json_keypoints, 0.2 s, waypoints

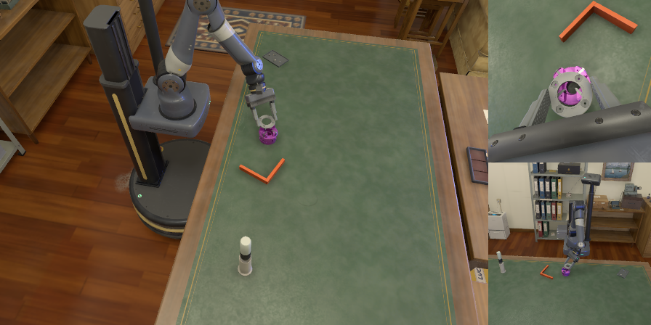R 453 -41 91, 37 -50 -78, -82 -58 -2, 67. Base. Camera 552 -1080 1205, -11 58 -80, 98 19 0
{"arm": {"points": [408.1, 18.9, 184.3, 488.4, -16.4, 91.6, 417.5, -66.3, 89.8]}, "base": [0.0, 0.0, 0.000]}

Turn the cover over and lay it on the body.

{"arm": {"points": [416.6, 3.8, 181.1, 495.0, -33.5, 89.8, 432.3, -77.7, 86.3]}}
